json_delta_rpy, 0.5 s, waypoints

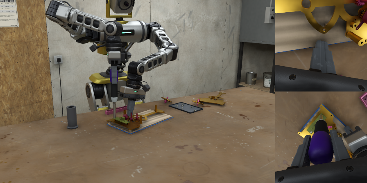R 500 -242 195, 5 -4 -100, -94 34 -6, 34. L 455 -147 19, 7 -20 -98, -1 -98 20, 0. Base. Camera 1568 -701 450, -85 46 -25, 47 88 -1

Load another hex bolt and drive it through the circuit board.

{"right": {"position": {"x": 4.3, "y": -3.0, "z": -1.7}, "rotation": {"roll": 0.6, "pitch": 0.7, "yaw": 0.0}, "grip": 0.00}, "left": {"position": {"x": 0.5, "y": 0.8, "z": -5.9}, "rotation": {"roll": 0.2, "pitch": 0.2, "yaw": 0.1}}, "base": {"forward": 0.0, "left": -0.1, "turn_left": 0.0}}
